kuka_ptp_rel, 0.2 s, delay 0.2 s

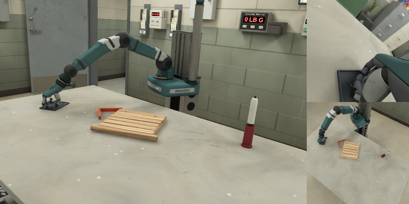R joints -6 59 66 17 -1, 793 96 -2, 3 -1 -100, 99 13 2, 0, tips 18 40 106, 19 53 107, 7 44 65. Torso joints 508. Base. Camera 906 1599 501, -42 -86 -29, -90 42 6

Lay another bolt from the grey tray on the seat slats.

PTP_REL {A1 -0.04, A2 -0.58, A3 0.15, A4 0.40, A5 0.03}
